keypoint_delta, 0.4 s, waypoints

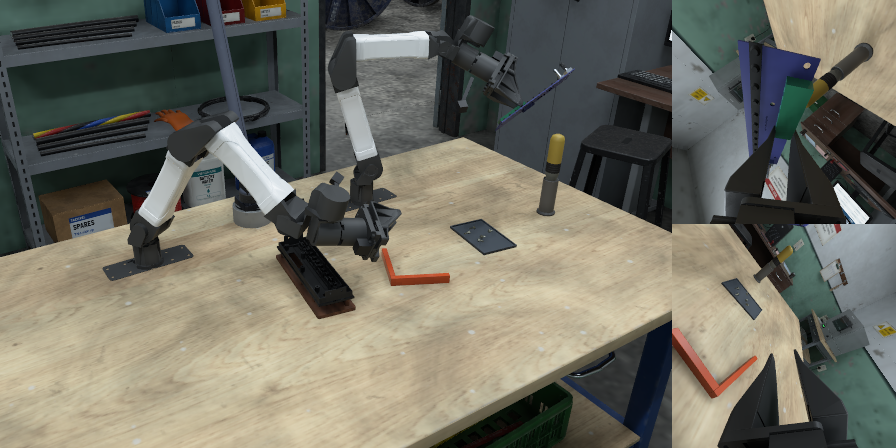R 125 687 1301, 92 20 34, 31 -91 -29, 26. L 449 560 1655, 86 41 -31, -4 65 76, 21. Camera 853, 0 48 88, 100 0 0

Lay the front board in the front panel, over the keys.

R506502507497491514497493509 L483501423466464394451465424
